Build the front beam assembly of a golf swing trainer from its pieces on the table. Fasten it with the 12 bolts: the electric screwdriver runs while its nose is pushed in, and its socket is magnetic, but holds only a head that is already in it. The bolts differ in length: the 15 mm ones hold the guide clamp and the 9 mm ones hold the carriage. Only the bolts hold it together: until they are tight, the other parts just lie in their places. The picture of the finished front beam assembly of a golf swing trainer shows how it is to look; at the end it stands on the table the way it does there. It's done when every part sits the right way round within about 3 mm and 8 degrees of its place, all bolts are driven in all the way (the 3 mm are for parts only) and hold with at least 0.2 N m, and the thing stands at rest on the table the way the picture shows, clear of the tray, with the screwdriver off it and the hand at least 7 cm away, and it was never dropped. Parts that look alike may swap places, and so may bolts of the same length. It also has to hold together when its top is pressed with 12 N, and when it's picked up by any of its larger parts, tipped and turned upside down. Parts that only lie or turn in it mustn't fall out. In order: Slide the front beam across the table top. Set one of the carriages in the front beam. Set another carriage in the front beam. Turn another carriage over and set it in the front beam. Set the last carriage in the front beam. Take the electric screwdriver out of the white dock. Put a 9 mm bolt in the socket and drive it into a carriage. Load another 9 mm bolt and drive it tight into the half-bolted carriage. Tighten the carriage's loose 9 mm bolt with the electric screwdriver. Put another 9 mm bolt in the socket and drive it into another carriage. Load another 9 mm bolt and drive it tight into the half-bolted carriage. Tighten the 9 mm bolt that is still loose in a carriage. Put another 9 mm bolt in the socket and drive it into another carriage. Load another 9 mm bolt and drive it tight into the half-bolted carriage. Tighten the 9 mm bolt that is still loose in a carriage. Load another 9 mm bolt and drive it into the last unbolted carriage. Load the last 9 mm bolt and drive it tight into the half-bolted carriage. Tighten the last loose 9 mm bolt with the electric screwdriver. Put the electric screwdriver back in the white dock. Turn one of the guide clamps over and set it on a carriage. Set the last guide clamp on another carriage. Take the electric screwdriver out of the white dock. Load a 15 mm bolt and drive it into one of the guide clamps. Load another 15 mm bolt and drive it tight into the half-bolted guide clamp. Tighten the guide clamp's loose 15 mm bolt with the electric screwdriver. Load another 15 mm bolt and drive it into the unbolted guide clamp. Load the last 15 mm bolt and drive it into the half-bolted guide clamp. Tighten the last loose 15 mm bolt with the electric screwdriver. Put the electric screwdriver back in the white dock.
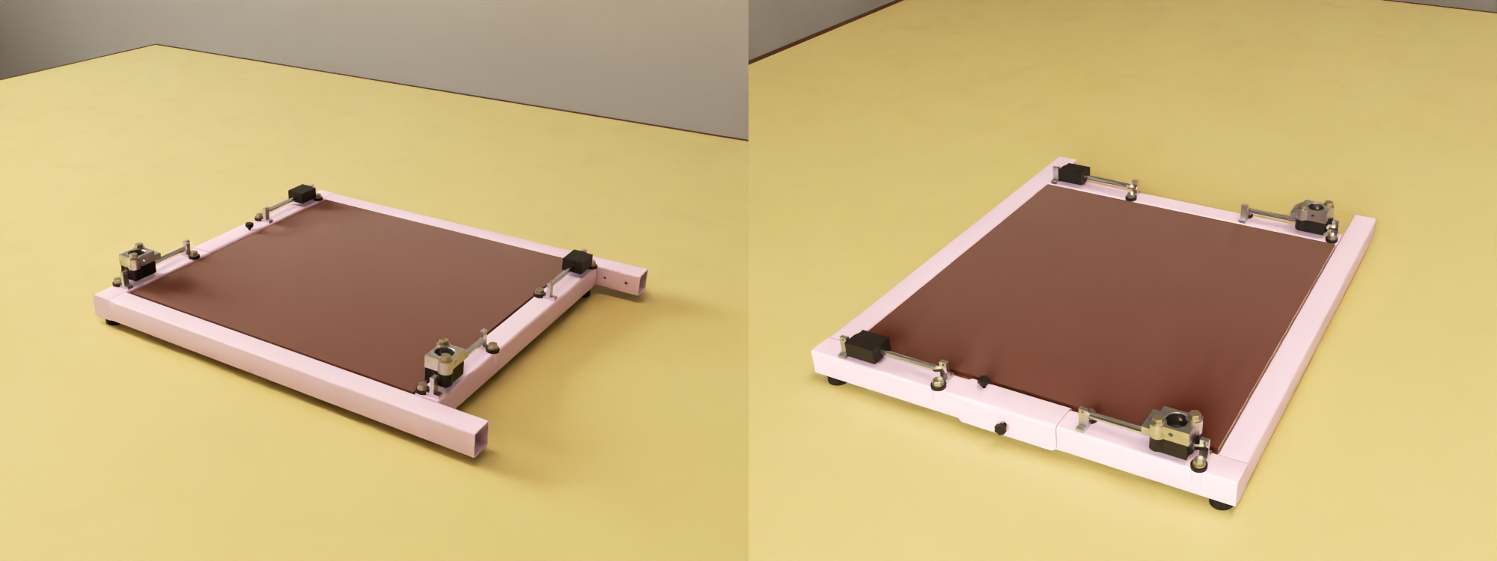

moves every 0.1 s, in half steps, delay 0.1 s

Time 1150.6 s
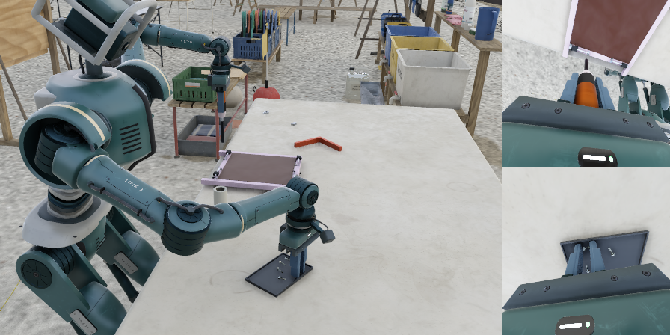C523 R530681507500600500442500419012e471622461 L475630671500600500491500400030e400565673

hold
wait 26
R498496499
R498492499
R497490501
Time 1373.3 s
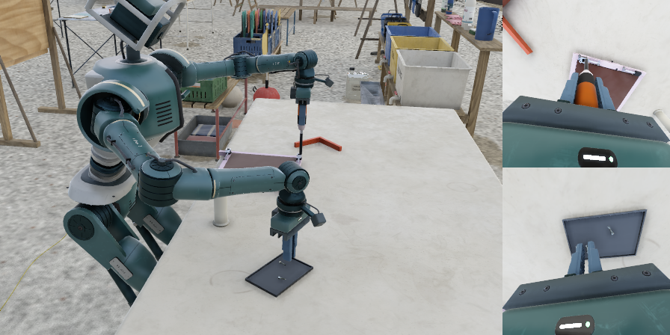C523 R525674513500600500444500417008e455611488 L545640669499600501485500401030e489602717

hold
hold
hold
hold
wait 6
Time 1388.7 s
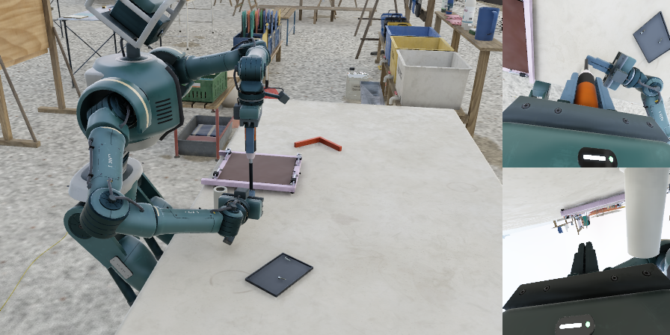C523 R501658569524515596403500524001e426625481 L501625569500600500486500401030e503577643

hold
hold
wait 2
Le497492501
hold
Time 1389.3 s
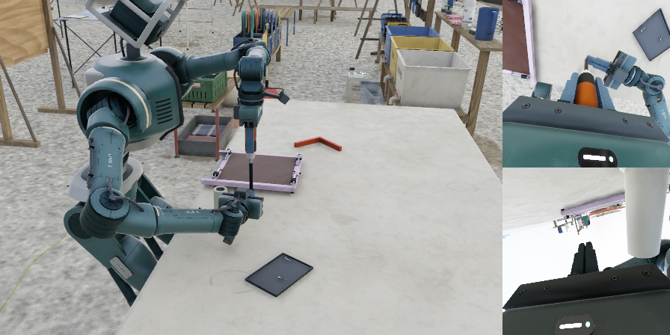C523 R501657569524515596403500524001e426626481 L501625569500600500485500401030e502576643

L500500500
hold
hold
hold
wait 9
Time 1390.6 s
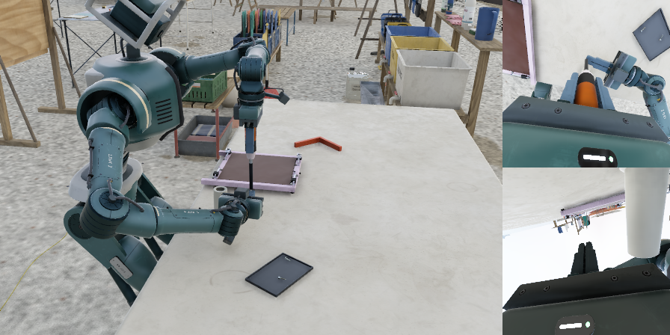C523 R501657569524515596403500524001e426626481 L501625569500600500485500401030e502576643

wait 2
L498498499
R500500500501500498515
R500500500501500498506
L500496500
L500490500
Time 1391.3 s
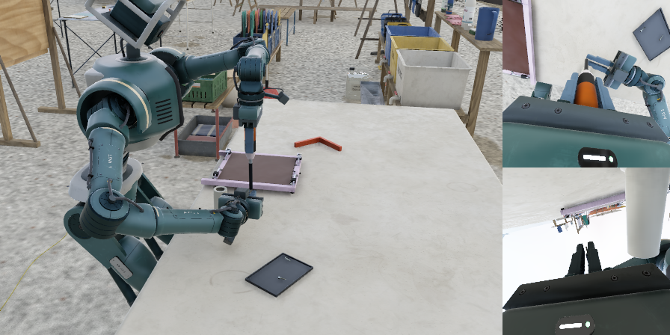C523 R501657569524514596403500524004e426626481 L501625569500600500485500401030e502575643

L500484500
L500478500
L500476500
L500478500
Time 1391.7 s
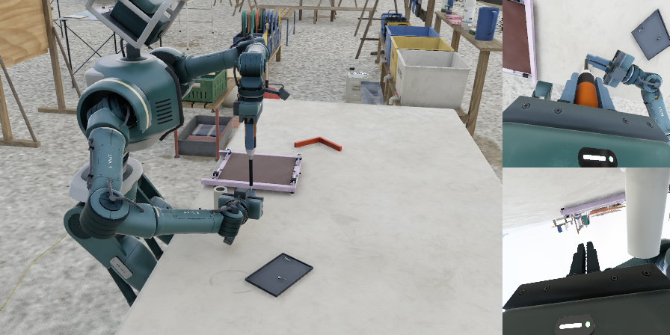C523 R501657569524514596403500524004e426626481 L501621569500600500485500401030e502574643

L500486500
hold
hold
L500498500
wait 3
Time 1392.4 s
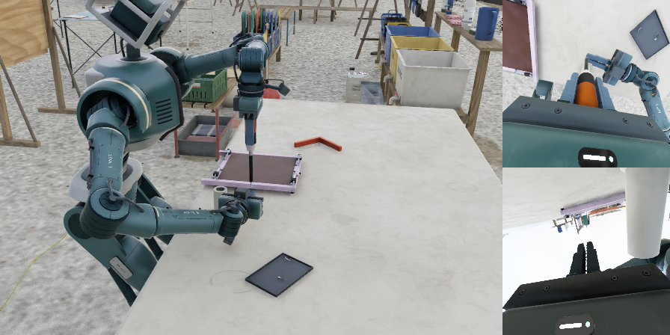C523 R501657569524514596403500524004e426626481 L501619569500600500485500401030e501573643

hold
hold
hold
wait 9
L500498500
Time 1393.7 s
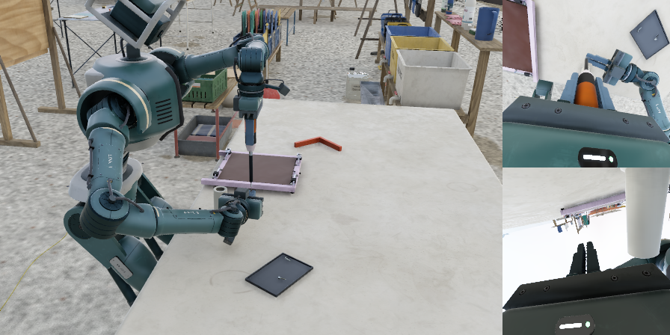C523 R501657569524514596403500524004e426626481 L501620569500600500485500401030e501573643

R499498493 L500494500
R497498485 L501490503
R495496472496500498500 L500488504
R496496461491498495505 L503490511
R502496454482494488500 L509496525
